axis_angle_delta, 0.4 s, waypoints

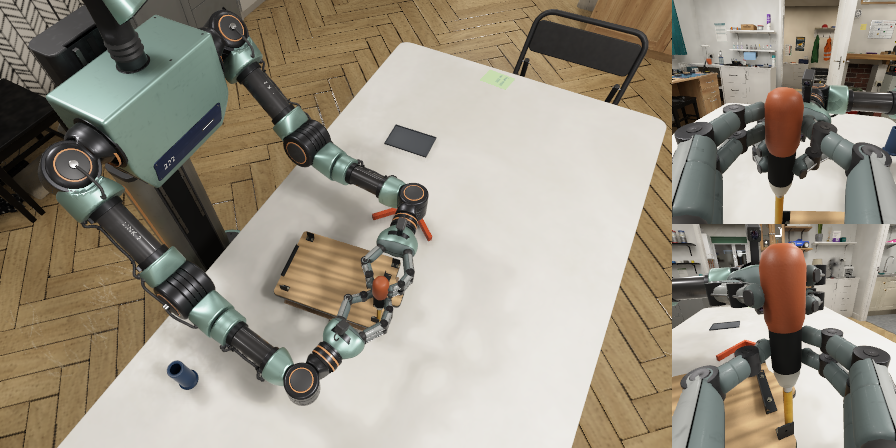R 668 -82 199, 19 98 -1, 98 -19 3, 23, tips 0 -19 144, 12 22 146, -12 21 146. L 668 -69 247, 15 -99 3, -99 -15 -2, 27, tips 0 22 145, 12 -23 145, -12 -22 145. Base. Camera 831 -444 1088, -32 46 -83, 86 51 -5

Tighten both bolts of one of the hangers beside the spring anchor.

right position: 0.0 -0.1 0.3; rotation: -0.51 0.76 0.39 0.2; gripper: 0.8; thumb: 0.0 3.1 -1.7; index: 0.0 -2.6 -1.1; middle: 0.0 -2.7 -1.2
left position: 0.0 0.0 0.2; rotation: 0.69 0.41 -0.59 0.2; gripper: 1.3; thumb: 0.0 -3.1 -1.5; index: 0.0 2.5 -1.0; middle: 0.0 2.5 -1.0
base: 0.0 0.0 0.0
